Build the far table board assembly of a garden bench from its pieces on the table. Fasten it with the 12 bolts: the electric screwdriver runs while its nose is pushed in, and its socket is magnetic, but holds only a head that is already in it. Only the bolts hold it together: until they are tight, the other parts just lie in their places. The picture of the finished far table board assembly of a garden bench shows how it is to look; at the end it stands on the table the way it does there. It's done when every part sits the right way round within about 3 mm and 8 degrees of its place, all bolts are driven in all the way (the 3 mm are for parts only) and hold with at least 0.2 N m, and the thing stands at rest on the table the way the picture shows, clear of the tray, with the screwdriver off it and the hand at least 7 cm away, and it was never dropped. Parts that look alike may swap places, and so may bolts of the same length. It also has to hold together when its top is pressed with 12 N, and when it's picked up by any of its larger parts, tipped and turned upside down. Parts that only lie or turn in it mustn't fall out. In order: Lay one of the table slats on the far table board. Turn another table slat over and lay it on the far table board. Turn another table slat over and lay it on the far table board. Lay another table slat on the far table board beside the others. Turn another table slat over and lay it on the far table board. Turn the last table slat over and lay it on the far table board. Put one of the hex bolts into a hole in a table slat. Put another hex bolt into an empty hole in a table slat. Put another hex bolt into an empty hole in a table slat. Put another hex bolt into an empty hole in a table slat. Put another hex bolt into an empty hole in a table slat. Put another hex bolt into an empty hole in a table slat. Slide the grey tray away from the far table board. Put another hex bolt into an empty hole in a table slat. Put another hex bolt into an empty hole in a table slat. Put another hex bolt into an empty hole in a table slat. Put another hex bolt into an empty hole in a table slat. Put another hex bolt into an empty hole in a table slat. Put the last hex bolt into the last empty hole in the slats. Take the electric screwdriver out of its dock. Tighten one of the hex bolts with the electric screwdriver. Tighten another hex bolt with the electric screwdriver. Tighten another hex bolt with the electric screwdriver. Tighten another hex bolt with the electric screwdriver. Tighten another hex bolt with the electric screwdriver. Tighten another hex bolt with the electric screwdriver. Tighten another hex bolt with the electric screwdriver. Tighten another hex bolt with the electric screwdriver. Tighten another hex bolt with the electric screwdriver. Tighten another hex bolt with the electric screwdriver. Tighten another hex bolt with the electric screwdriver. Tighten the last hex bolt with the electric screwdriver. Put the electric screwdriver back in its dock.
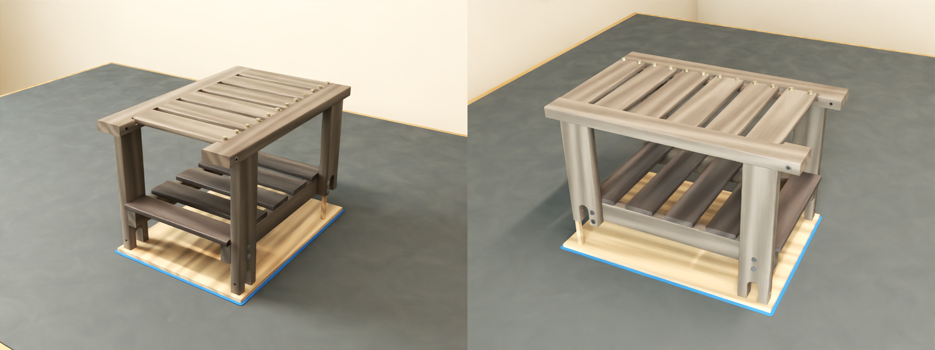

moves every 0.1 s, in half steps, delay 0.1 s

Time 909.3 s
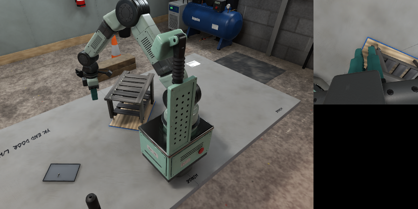C538 R413670478493600497460500592011e475557461

R464530424491464515500
R464530424490464513500
R464528424490464513500
R466530427489466511500
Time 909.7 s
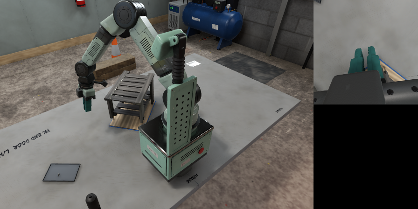C538 R406676462484598487438500579011e472560463

R466532430489466511500
R469534430487466513500
R472532431486466511500
R472532431486464508500
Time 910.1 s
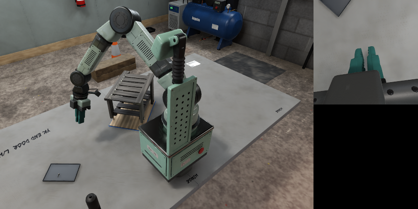C538 R399683447481595475420500561011e466568468

R472534431486464508500
R472536428483466508500
R471536426483466508500
R471538426484464505500
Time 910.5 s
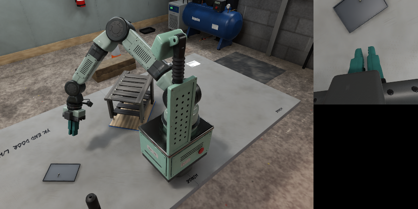C538 R393690432484591461408500539011e459581474

R471540426485464504500
R468548423485466504500
R466552417484470502500
R466554420488476501500
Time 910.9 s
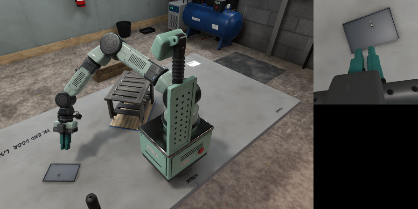C538 R386698416493585448401500514011e449599474

R469554428491482502500
R476550440494488502500
R481544459497494500500
R489534476
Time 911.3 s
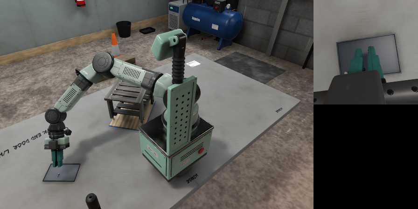C538 R380710402501581441400500499011e440616466

R494526489
R498514497
hold
hold
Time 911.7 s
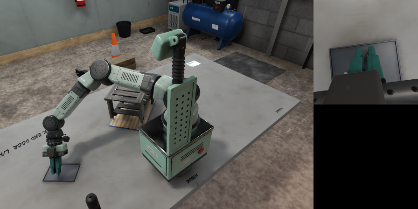C538 R379715398502581441400501498011e438621463

R500500500
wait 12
R500502500496500501500
R501508502483502501500
R501514504470504500500
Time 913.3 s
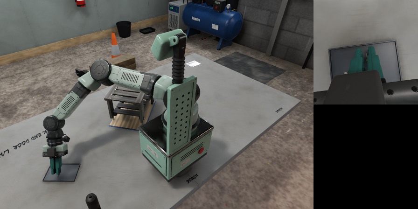C538 R379716398501580439400500498011e438622463

R501516504463504501500
R500512503467504500500
R500512503480502500500
R500508500
